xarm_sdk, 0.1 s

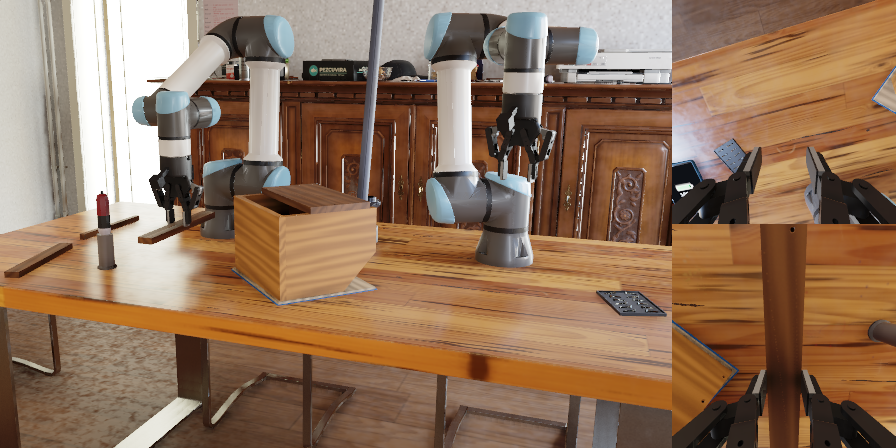R 469 -316 145, -2 0 -100, 1 -100 0, 36. L 481 479 302, 0 0 -100, -26 -97 0, 49. Camera 1868 602 491, -92 -33 -22, -34 94 0
right.set_servo_cartesian([468.9, -316.0, 144.6, 179.7, 1.1, 0.4])
right.set_gripper_position(357)
left.set_servo_cartesian([481.2, 478.9, 301.7, 179.8, 0.1, -14.9])
left.set_gripper_position(489)

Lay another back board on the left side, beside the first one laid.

right.set_servo_cartesian([464.0, -307.6, 176.0, 179.5, 2.6, -8.8])
right.set_gripper_position(281)
left.set_servo_cartesian([481.2, 478.9, 301.8, 179.8, 0.1, -14.9])
